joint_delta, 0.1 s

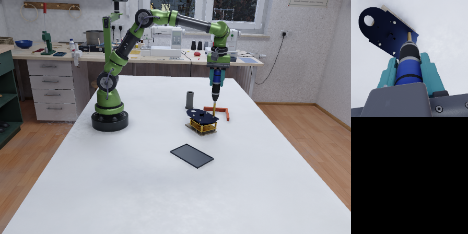R joints -1 27 -12 74 -22 94 -117, 476 -53 233, 2 1 -100, 98 -21 2, 34. Camera 222 -1189 571, 7 91 -41, 100 -5 4

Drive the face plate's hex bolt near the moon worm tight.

R501500500498499503498466
